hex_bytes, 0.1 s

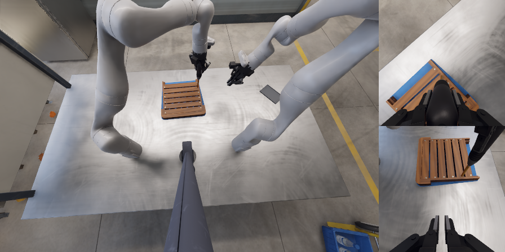R 248 608 522, -43 90 -2, -6 0 100, 10. L 62 591 608, 7 99 9, 80 0 -60, 36. Camera 800, 0 93 36, 100 0 0

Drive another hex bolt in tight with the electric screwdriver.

800800800800800800E3A800800800800800800B97
